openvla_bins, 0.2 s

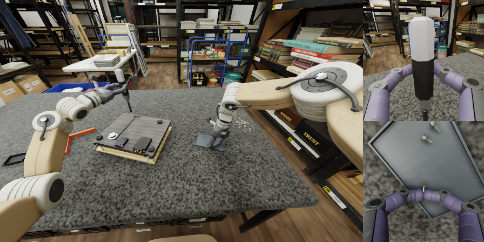R 168 132 617, -9 80 60, 81 -29 51, 0, tips 0 -7 130, 0 7 131. L -295 -177 599, 36 -58 74, 93 22 -28, 25, tips 0 21 145, 0 -21 146. Base. Head -4 39. Camera 1256, 0 -77 -63

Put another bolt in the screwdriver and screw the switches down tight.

128 125 127 131 129 128 0 128 128 128 128 128 128 128 128 128 128 128 128 20 128 129 129 128 128 128 128 128 128 128 128
